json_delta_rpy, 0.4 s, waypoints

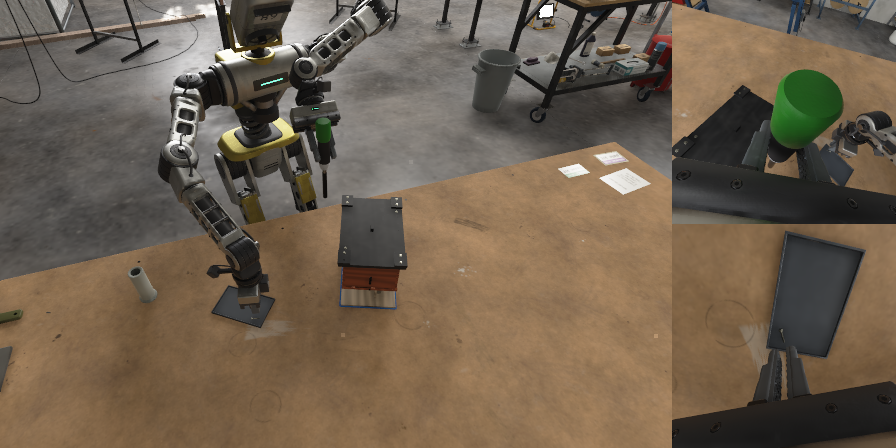R 582 -339 61, 0 0 -100, -88 48 0, 8. L 518 -74 394, 77 -21 -61, -27 -96 0, 29. Base. Camera 1192 -506 960, -58 40 -71, 57 82 0

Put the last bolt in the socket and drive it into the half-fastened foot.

{"right": {"position": {"x": -3.1, "y": -2.7, "z": 1.0}, "rotation": {"roll": -0.1, "pitch": 0.1, "yaw": -0.1}, "grip": 0.08}, "left": {"position": {"x": -0.8, "y": -3.0, "z": 1.0}, "rotation": {"roll": -0.1, "pitch": 0.1, "yaw": -0.4}, "grip": 0.00}}
